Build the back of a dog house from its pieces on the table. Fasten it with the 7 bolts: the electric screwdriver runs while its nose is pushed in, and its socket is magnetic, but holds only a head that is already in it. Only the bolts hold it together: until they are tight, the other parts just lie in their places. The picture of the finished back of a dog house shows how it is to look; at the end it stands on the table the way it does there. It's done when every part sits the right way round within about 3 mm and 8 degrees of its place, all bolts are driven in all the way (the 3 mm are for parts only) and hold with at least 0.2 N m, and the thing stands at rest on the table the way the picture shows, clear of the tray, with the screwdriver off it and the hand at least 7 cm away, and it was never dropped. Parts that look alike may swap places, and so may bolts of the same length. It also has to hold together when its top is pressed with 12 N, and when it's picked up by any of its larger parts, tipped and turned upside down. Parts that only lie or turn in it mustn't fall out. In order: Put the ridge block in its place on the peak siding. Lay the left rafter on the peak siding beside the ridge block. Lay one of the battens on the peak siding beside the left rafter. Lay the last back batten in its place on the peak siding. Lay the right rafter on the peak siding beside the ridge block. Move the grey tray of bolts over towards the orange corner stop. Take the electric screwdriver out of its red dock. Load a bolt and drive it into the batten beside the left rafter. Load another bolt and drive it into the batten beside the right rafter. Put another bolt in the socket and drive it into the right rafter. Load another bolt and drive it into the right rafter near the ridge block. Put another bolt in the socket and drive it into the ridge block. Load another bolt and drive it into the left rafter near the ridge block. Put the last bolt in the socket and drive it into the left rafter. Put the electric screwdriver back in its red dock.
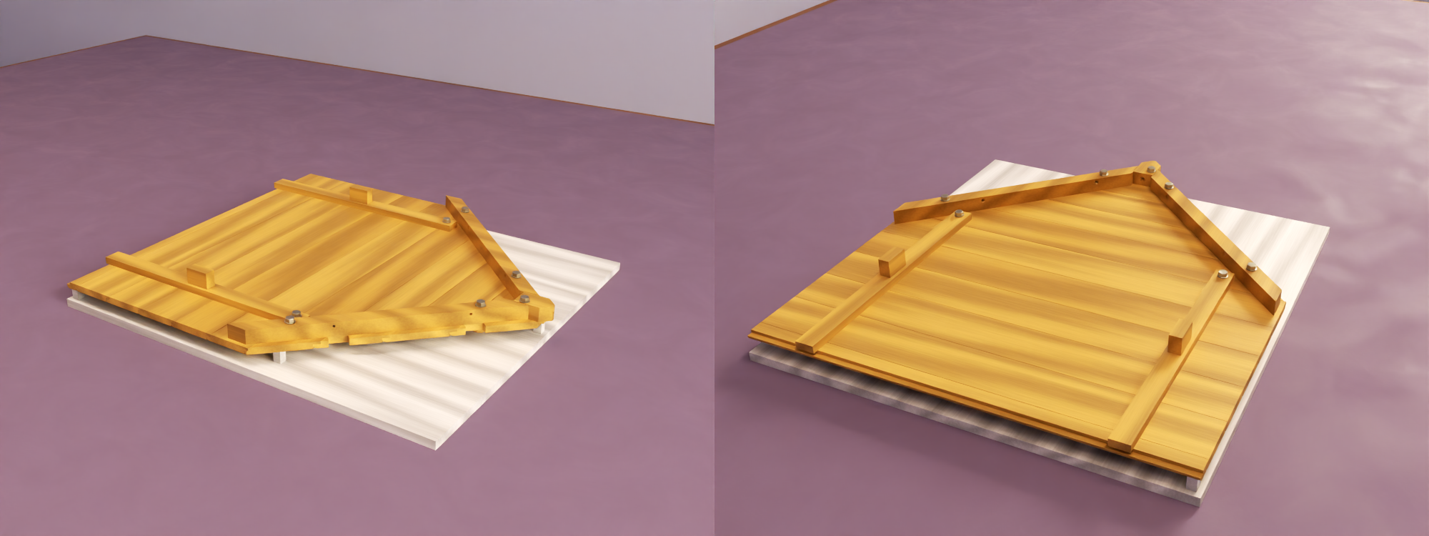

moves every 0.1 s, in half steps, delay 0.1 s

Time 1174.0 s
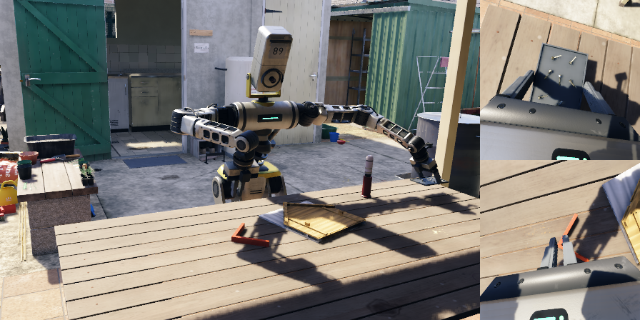C514 R497626619486594532591499541012e448568646 L725648750552582524542500409095e647578783

L483490480502512499500
L477488467502516499500
L470486455500522500500
L465484447500528500500
L458484441500530500500
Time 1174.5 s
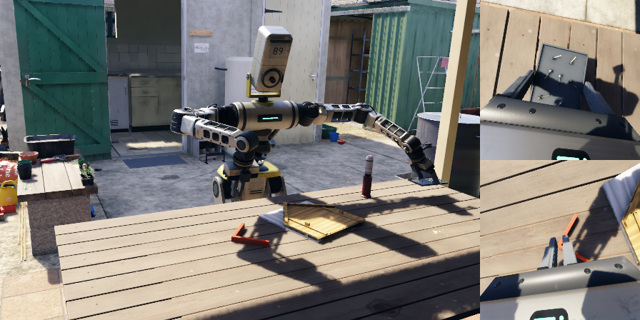C514 R497626619486594532591499541012e448568646 L720646742555582517529500404095e647576785

L453484438500530500500
L452484436500530500500
L452484439499532498500
L450484443499530498500
L449484445500530500500
